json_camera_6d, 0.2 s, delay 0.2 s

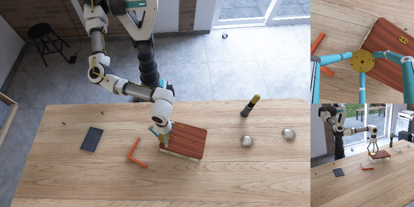R 46 181 976, 9 50 86, 95 22 -22, 57, tips 0 -35 198, 30 18 199, -30 18 199. Base. Camera 1808, -9 -49 -86
{"arm": {"position": [0.046, 0.181, 0.976], "rotation": [0.301, -0.838, 0.456, 0.950, 0.220, -0.222], "gripper": 0.057, "thumb": [0.000, -0.035, 0.198], "index": [0.030, 0.018, 0.199], "middle": [-0.030, 0.018, 0.199]}, "base": [0.000, 0.000, 0.000]}

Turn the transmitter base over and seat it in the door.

{"arm": {"position": [0.047, 0.183, 0.980], "rotation": [0.300, -0.838, 0.456, 0.950, 0.219, -0.224], "gripper": 0.043, "thumb": [0.000, -0.020, 0.195], "index": [0.009, 0.006, 0.193], "middle": [-0.008, 0.005, 0.193]}, "base": [0.000, 0.000, 0.000]}
